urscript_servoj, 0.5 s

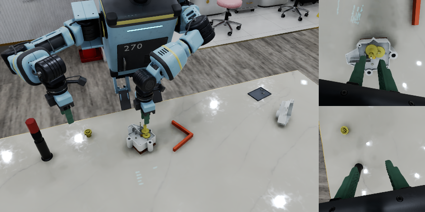R joints 101 66 -62 102 88 -107 105, 475 -406 266, 0 0 -100, 95 32 0, 54. L joints 126 -10 -117 74 -66 66 169, 468 -106 144, -2 -2 -100, 100 7 -2, 25. Torso joints 433. Camera 1219 -309 910, -70 25 -67, 34 94 0
servoj([1.7582, 1.1529, -1.0773, 1.7735, 1.5370, -1.8708, 1.8402]) # right
rq_move(131) # right
servoj([2.2057, -0.1725, -2.0497, 1.2841, -1.1583, 1.1494, 2.9523]) # left
rq_move(197) # left
set_torso([0.433])

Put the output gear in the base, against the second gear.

servoj([1.6452, 1.2337, -1.0952, 1.9347, 1.5208, -1.7564, 1.7114]) # right
servoj([2.2670, -0.0171, -2.0641, 1.4744, -1.1796, 1.1182, 2.9673]) # left
